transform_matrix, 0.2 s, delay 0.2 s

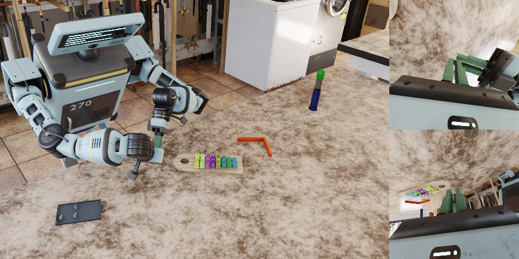R 570 21 124, -43 51 -74, -76 -65 0, 10. L 551 46 139, 38 -45 -81, 54 -60 59, 7. Base. Camera 1482 -535 915, -66 54 -53, 62 78 3
right matrix: 0.482 -0.764 -0.429 0.570 -0.566 -0.645 0.512 0.021 -0.668 -0.004 -0.744 0.124; gripper: 0.010
left matrix: 0.753 0.540 0.377 0.551 0.658 -0.603 -0.451 0.046 -0.016 0.588 -0.809 0.139; gripper: 0.007
base: 0.000 0.000 0.000

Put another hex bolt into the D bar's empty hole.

right matrix: 0.556 -0.736 -0.385 0.570 -0.580 -0.676 0.454 -0.027 -0.595 -0.030 -0.804 0.123
left matrix: 0.741 0.584 0.331 0.543 0.671 -0.624 -0.401 0.087 -0.027 0.520 -0.854 0.145; gripper: 0.000
